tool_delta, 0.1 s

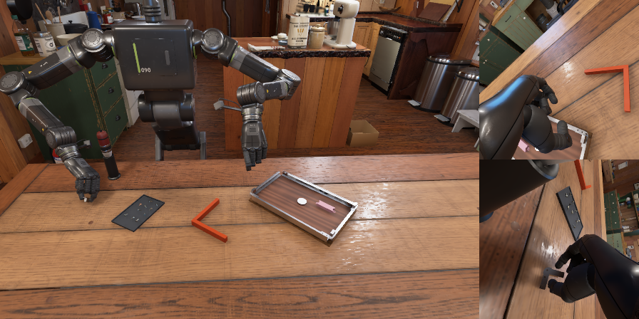R -528 636 741, -13 90 -42, 96 1 -28, 10, tips 15 29 124, 15 65 125, 6 43 74, -10 40 66, -21 39 60. L 27 495 730, 0 100 0, -5 0 100, 19, tips 17 -23 106, 17 -71 107, 6 -44 74, -10 -40 66, -21 -39 60. Base. Camera 658, 0 54 84, 100 0 0

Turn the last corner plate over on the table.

R498500500500519496501t500500500i500499500m500500500r500500500l500500500 L500499500500500500500t500500499i500500500m500500500r500500500l500500500 B500500500
